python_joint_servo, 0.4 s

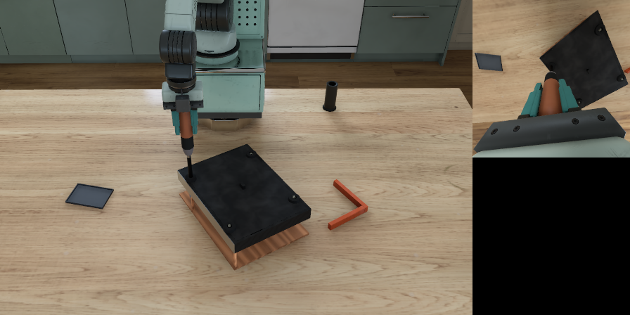R joints 9 24 2 113 -1 43 -10, 428 -81 265, 0 0 -100, -7 100 0, 32. Camera 1460 63 1033, -77 -1 -64, -1 100 -1
arm.servo_j([0.149, 0.417, 0.036, 1.972, -0.016, 0.753, -0.177])
arm.gripper.move(0.032)

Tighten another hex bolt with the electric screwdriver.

arm.servo_j([0.143, 0.425, 0.034, 1.971, -0.020, 0.745, -0.169])
arm.gripper.move(0.000)
